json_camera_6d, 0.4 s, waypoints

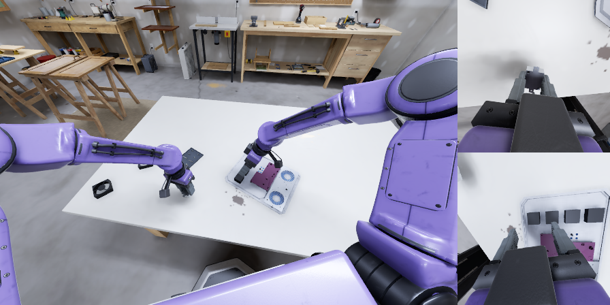R 75 63 668, -33 60 73, 47 -57 68, 71. L -171 155 632, 11 68 73, 92 20 -32, 34. Base. Camera 654, 0 -66 -75
{"right": {"position": [0.075, 0.063, 0.668], "rotation": [-0.818, -0.568, 0.093, 0.471, -0.568, 0.675], "gripper": 0.071}, "left": {"position": [-0.171, 0.155, 0.632], "rotation": [0.366, -0.706, 0.606, 0.924, 0.200, -0.325], "gripper": 0.034}, "base": [0.000, 0.000, 0.000]}

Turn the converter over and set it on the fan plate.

{"right": {"position": [0.002, 0.046, 0.634], "rotation": [-0.639, -0.718, -0.276, 0.279, -0.551, 0.787], "gripper": 0.067}, "left": {"position": [-0.154, 0.127, 0.626], "rotation": [0.265, -0.730, 0.630, 0.808, -0.189, -0.559], "gripper": 0.029}, "base": [0.000, 0.000, 0.000]}
